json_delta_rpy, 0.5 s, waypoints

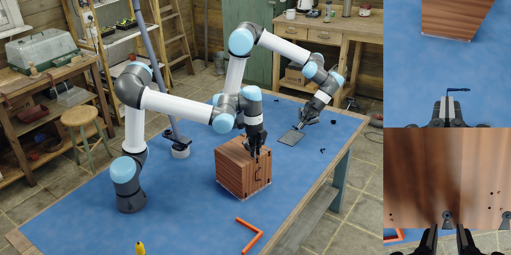R 499 -26 237, 8 -2 -100, 22 97 0, 23. L 530 347 179, -29 -64 -72, -96 20 21, 0. Camera 1166 -1089 1183, -59 60 -54, 75 65 -10

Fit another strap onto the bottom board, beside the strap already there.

{"right": {"position": {"x": -6.2, "y": 6.9, "z": 21.6}, "rotation": {"roll": 3.5, "pitch": 0.7, "yaw": -1.5}, "grip": 0.33}, "left": {"position": {"x": -41.3, "y": -96.9, "z": 55.8}, "rotation": {"roll": -10.9, "pitch": 8.5, "yaw": -3.0}}}
